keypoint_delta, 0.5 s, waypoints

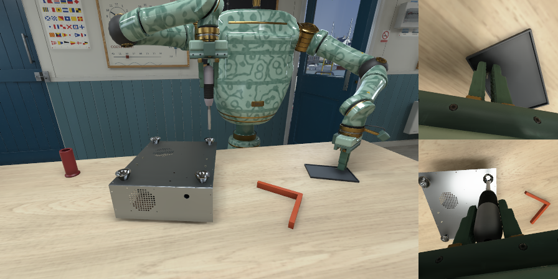R -3 51 641, 0 100 -1, 99 0 10, 31. L 476 343 627, 0 100 0, -77 0 -63, 9. Base. Camera 364, 0 35 94, 100 1 0

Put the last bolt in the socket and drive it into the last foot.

R500498500530501502468501496 L500508500497500497503500503 B500500500
